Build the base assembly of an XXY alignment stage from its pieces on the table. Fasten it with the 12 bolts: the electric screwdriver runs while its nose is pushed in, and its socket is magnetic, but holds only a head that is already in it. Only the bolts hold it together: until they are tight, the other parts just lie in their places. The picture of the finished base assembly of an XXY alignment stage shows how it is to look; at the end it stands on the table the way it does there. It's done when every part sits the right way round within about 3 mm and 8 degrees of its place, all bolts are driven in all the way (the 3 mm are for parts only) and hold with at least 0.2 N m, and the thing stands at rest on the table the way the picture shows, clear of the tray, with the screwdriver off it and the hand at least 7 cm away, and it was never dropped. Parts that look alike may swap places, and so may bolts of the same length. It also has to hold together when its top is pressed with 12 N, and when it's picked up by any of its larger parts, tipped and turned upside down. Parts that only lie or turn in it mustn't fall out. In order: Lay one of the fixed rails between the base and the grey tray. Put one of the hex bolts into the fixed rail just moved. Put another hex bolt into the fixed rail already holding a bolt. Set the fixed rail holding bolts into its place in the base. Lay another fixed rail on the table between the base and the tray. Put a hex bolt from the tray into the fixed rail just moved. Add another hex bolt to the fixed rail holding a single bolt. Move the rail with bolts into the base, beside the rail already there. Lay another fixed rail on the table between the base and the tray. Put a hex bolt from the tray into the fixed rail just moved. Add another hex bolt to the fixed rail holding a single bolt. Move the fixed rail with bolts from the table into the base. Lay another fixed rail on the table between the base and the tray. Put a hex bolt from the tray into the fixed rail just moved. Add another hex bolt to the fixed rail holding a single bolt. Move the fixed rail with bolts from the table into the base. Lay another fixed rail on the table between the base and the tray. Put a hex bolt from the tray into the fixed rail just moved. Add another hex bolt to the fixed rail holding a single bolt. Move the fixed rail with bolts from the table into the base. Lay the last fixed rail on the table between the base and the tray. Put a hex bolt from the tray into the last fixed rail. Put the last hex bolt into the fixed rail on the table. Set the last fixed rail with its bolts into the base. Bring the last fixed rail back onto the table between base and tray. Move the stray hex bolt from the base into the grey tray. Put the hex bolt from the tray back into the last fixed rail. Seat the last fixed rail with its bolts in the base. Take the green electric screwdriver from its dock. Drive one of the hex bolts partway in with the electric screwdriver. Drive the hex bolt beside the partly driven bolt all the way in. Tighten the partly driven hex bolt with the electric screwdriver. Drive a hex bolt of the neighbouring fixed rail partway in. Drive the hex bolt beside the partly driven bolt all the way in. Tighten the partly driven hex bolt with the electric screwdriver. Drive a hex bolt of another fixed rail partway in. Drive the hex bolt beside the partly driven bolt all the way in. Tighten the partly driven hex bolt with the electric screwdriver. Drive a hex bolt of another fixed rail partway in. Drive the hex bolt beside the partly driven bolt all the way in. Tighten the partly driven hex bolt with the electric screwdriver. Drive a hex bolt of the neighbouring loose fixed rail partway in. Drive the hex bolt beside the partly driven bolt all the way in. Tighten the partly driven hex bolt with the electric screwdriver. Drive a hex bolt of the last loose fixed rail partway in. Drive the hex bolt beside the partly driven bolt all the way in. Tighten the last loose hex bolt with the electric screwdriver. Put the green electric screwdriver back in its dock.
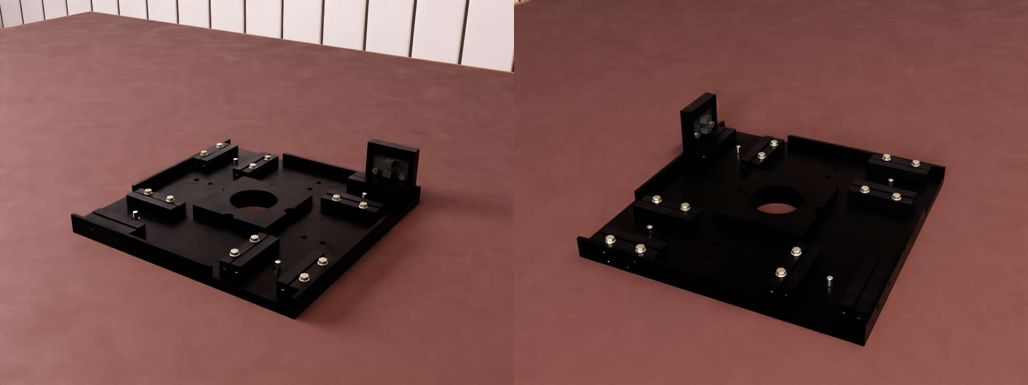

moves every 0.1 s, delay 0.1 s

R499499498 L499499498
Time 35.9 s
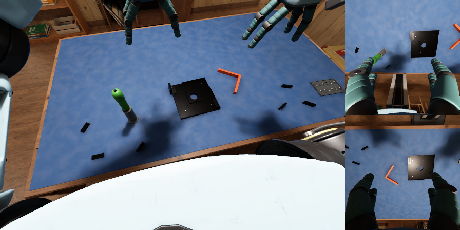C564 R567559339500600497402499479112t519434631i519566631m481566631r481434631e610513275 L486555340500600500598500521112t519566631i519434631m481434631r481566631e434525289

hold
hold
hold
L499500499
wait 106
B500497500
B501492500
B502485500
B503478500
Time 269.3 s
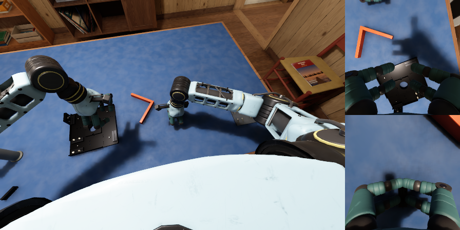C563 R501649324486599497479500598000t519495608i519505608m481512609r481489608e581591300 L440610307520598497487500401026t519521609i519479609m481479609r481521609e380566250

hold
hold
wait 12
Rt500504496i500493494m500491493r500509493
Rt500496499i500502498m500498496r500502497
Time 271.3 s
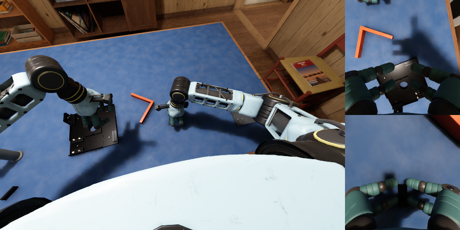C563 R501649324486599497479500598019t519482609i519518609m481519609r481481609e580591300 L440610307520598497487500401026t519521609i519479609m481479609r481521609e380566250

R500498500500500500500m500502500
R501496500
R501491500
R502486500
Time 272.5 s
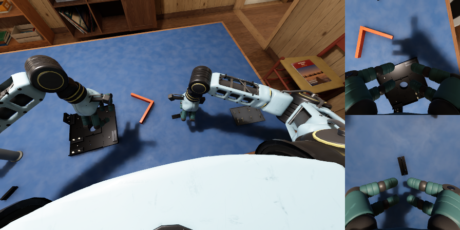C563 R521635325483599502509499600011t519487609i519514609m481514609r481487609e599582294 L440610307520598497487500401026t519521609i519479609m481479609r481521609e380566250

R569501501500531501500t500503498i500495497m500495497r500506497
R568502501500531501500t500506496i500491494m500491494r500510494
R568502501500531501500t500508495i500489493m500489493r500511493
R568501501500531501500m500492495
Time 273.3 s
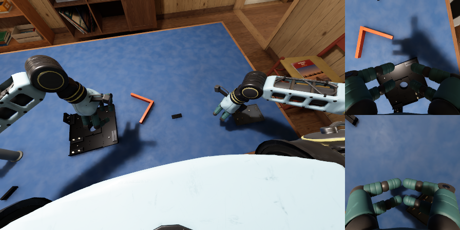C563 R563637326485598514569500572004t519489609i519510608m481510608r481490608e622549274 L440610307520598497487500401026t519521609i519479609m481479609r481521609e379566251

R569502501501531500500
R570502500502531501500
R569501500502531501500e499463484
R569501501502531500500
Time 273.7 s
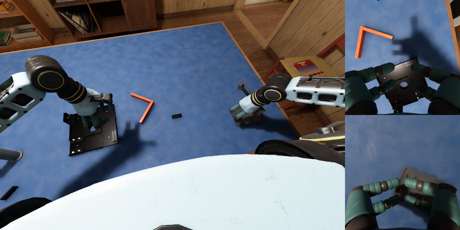C563 R585638326490598519589500546005t519489609i519511609m481511609r481489609e622533269 L440610307520598497487500401026t519521609i519479609m481479609r481521609e379566251

R566501501501530500500
R560502500501527500500
R550502500501523499500
R537501499501517499500
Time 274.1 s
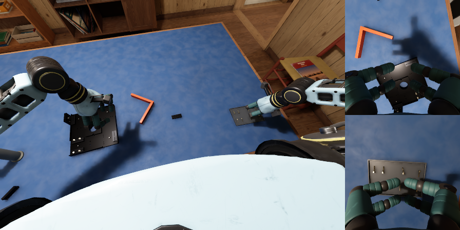C563 R604640326496597522598500518005t519489609i519511609m481511609r481489609e622529266 L440611307520598497487500401026t519521609i519479609m481479609r481521609e379567251

R524500498501511499500
hold
hold
hold
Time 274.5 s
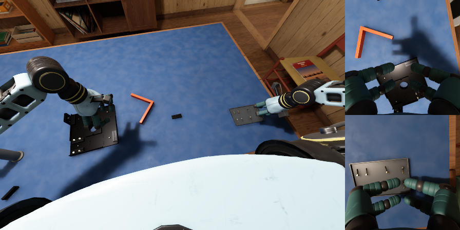C563 R610640326498597523600500508005t519489609i519511609m481511609r481489609e622527265 L440611307520598497487500401026t519521609i519479609m481479609r481521609e379567251

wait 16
R500500500
R499501503
R498502508
R497505516500499500500
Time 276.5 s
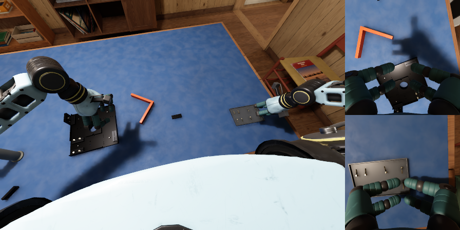C563 R610640326499597523600500508005t519489609i519511609m481511609r481489609e622528265 L440611307520598497487500401026t519521609i519479609m481479609r481521609e379566251

R495508524
R496511528500498500500
R497514528
R498515521
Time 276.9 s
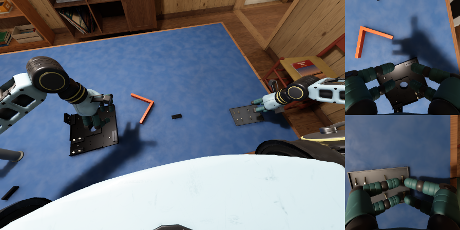C563 R609643333498597523600500509005t519489609i519511609m481511609r481489609e623537269 L440611307520598497487500401026t519521609i519479609m481479609r481521609e379566251

R499516513
R499515506
R499513502
R500510501
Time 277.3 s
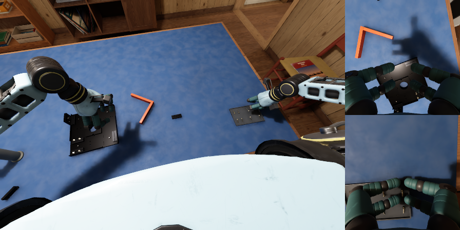C563 R609648338498597523600500510006t519489609i519511609m481511609r481489609e623543271 L440611307520598497487500401026t519521609i519479609m481479609r481521609e379566250

R500507500
R500505499
R500505499m500501502
Rm500502503
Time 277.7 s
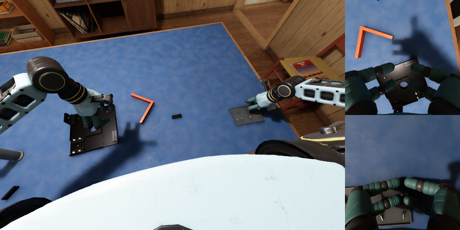C563 R609650338498597523600499510006t519489609i519511609m481510607r481489609e623544272 L440611307520598498487500401026t519521609i519479609m481479609r481521609e379566251

R500504499t500505500i500496500m500498503r500504501
Ri500495500m500498502
Rt500505500m500497502
Rt500503500i500496500m500497502r500503502
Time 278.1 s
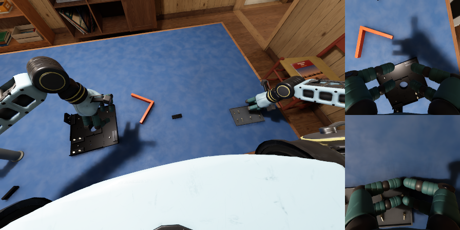C563 R609650338498597523600499510000t519492609i519508609m481507607r481493607e623545272 L440611307520598497487500401026t519521609i519479609m481479609r481521609e380567251

Rt500501499i500498499m500500501r500500501
R500502499501499500500t500502498i500496497m500499500r500501500
Rm500499499r500501499
Rt500502498i500497497
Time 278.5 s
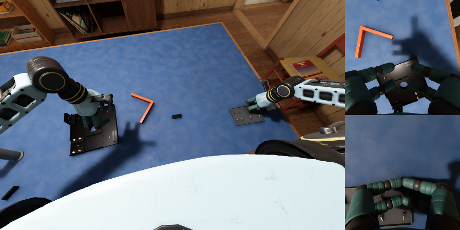C563 R609650338498597523599499510000t519494609i519506609m481505607r481494607e623545272 L440611307520598497487500401026t519521609i519479609m481479609r481521609e380567251

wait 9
R500501499
R500499499
R500496499
R500492500
R499484500500499500500t500502499i500497498
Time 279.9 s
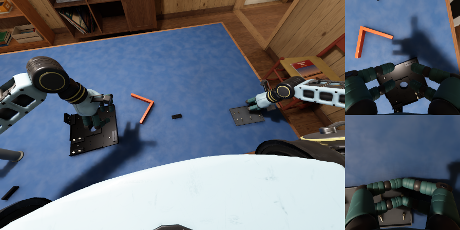C563 R609650338498597523599499511000t519494608i519506608m481505607r481494607e623544271 L440611307520598497487500401026t519521609i519479609m481479609r481521609e379567251

R497478499500497500500t500503498i500496497m500498499r500502499
R490473498500492500500i500495497r500503499
R483473497501486500500m500497499
R473475496502478501500t500504498i500494496m500496498r500504498
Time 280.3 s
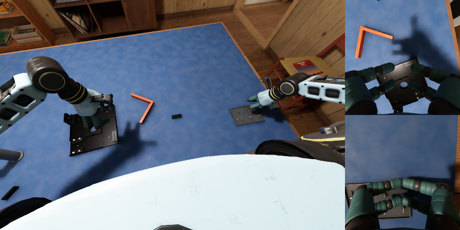C563 R607644338497597523599499515000t519494608i519506608m481505607r481495607e623539270 L440611307520598497487500401026t519521609i519479609m481479609r481521609e379566250

R466480495502471501500t500504497i500494496m500495497r500505497
R460487495502466501500t500505497i500493495m500495496r500505496
R457494494502463501500i500492495m500494496r500506496
R457498494502463502500t500505496i500492494m500494495r500506495
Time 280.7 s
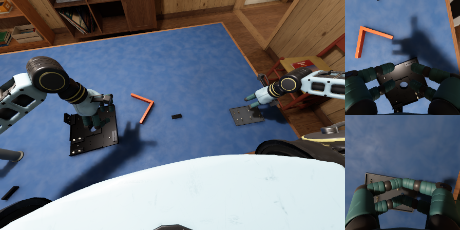C563 R597638338490597523590499544000t519495608i519506608m481505607r481495607e623537269 L440611307520598497487500401026t519521609i519479609m481479609r481521609e379566251

R458500493502464503500t500505496m500493495r500507495
R459500493502468504500i500492494
R460499492503471504500
R460498492503475505500
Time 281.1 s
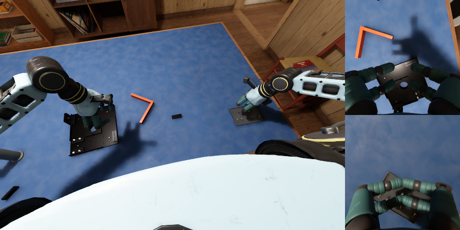C563 R585638337481596520570499571000t519495608i519506608m481505608r481495608e623539270 L440611307520598497487500401026t519521609i519479609m481479609r481521609e379566250

R461497493504478506500
R460496493504480507500
R460495493504481508500
R459496493504482509500
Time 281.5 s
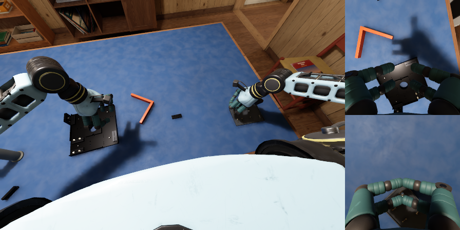C563 R572637335471594517550500587000t519495608i519506608m481505608r481495608e623543272 L440611307520598497487500401026t519521609i519479609m481479609r481521609e379566250

R458497493504482510500
R457499494504482510500
R456501494503481510500
R454501494503481511500
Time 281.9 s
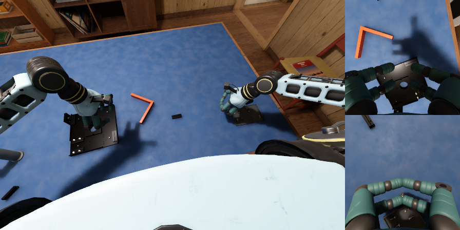C563 R557636333457589514530500595000t519495608i519506608m481505608r481495608e622549274 L440611307520598497487500401026t519521609i519479609m481479609r481521609e379566250

R454502494502481511500
R454502494502481512500
R454503493501480512500
R454503493500480511500
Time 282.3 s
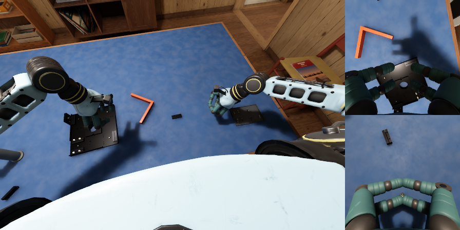C563 R542637332445584505510500600000t519495608i519506608m481505608r481495608e619560278 L440611307520598497487500401026t519521609i519479609m481479609r481521609e379566250

R455503494500481511500
R457502494499482510500
R462502495499484509500
R469502496499487507500
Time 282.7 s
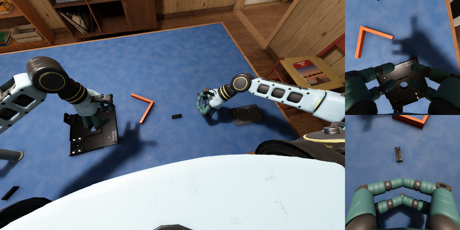C563 R528638330436577493489500599000t519495608i519506608m481505608r481495608e613571282 L440611307520598497487500401026t519521609i519479609m481479609r481521609e379566250

R477501497500491506500
R486500498
R493500498500498502500
hold
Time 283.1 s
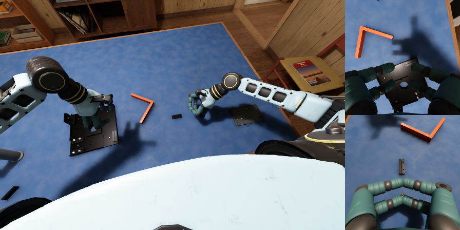C563 R521638329433573486480500598000t519495608i519506608m481505608r481495608e610575284 L440611307520598497487500401026t519521609i519479609m481479609r481521609e379566250

hold
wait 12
R499499499
R496499498500500501500
R491499497500500503500
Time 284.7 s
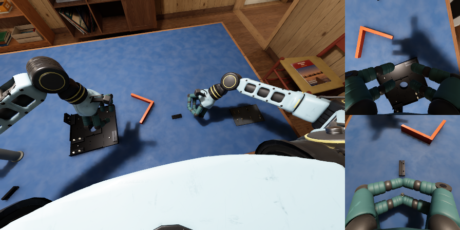C563 R520639329433572486479500598000t519495608i519506608m481505608r481495608e610576285 L440611307520598497487500401026t519521609i519479609m481479609r481521609e379566250

R482499495499500506500
R473498493498500508500
R465497492497500510500
R461498492497500512500
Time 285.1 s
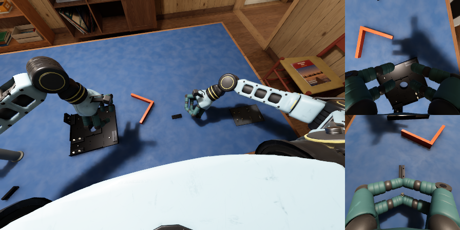C563 R514638328428568485479500598000t519495608i519506608m481505608r481495608e607579285 L440611307520598497487500401026t519521609i519479609m481479609r481521609e379566250

R462500492497500512500
R465502493498500512500
R473506494498500511500
R480509495498501509500e488516500
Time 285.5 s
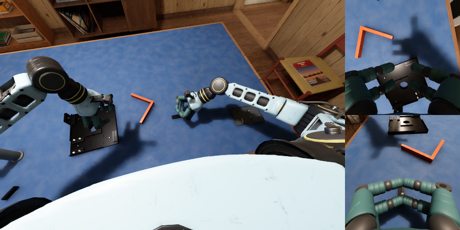C563 R502638326421558482479501598000t519495608i519506608m481505608r481495608e602586286 L440611307520598497487500401026t519521609i519479609m481479609r481521609e379566250

R487509497499501507500
R492508498499500505500
R496506499500500503500
R497505499
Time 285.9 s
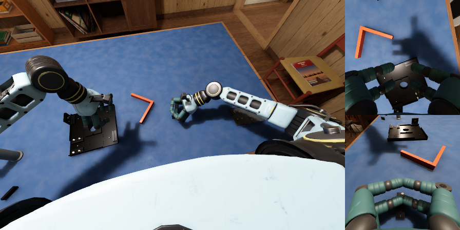C563 R498640325416552482479500598000t519495608i519506608m481505608r481495608e600589286 L440610307520598497487500401026t519521609i519479609m481479609r481521609e379566250

R498505499
R499505499
R499504499
R499503499
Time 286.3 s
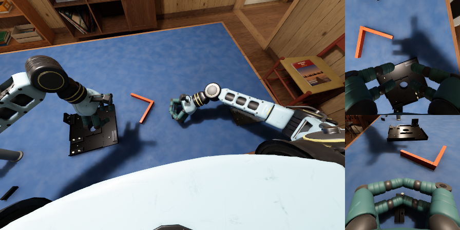C563 R497642325416551482479500598000t519495608i519506608m481505608r481495608e599589285 L440610307520598497487500401026t519521609i519479609m481479609r481521609e379566250

R499502498
R499502498
hold
R499501499
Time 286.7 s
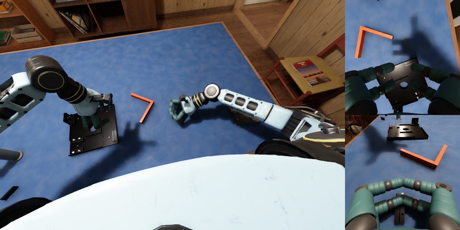C563 R497642325416551482479500598000t519495608i519506608m481505608r481495608e598590285 L440610307520598497487500401026t519521609i519479609m481479609r481521609e379566250

R499501499
hold
R499500499500500502500
R499499499499500505500
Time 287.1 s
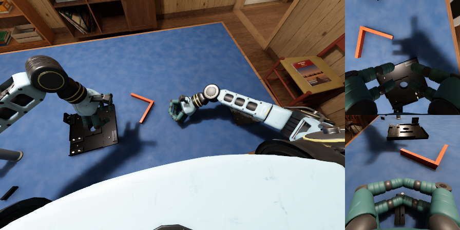C563 R497643325416551482479500598000t519495608i519506608m481505608r481495608e598590285 L440610307520598497487500401026t519521609i519479609m481479609r481521609e379566250

R499499499498500509500
R501499499497500512500
R503499499497500514500
R504499499497500516500
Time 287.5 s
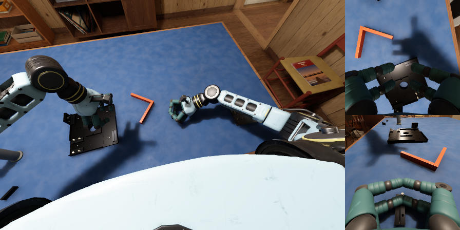C563 R496642325413545481479500598000t519495608i519506608m481505608r481495608e598592284 L440610307520598497487500401026t519521609i519479609m481479609r481521609e379566250

R504499499496500517500
R504499500496501517500
R504499500496501517500
R504499500496501516500
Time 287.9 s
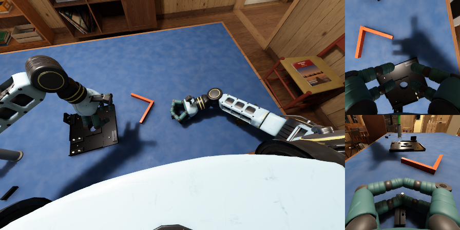C563 R497641325406526479479501598000t519495608i519506608m481505608r481495608e594597279 L440610307520598497487500401026t519521609i519479609m481479609r481521609e379566250

R503499500497500512500
hold
hold
R500500499500500502500
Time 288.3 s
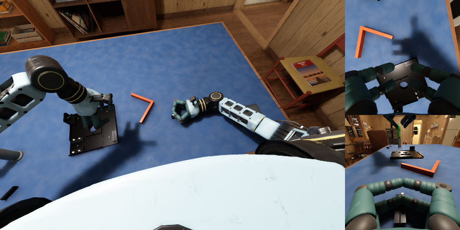C563 R498641325403514479479501598000t519495608i519506608m481505608r481495608e592599278 L440610307520598497487500401026t519521609i519479609m481479609r481521609e379566251

R500500499
hold
hold
hold
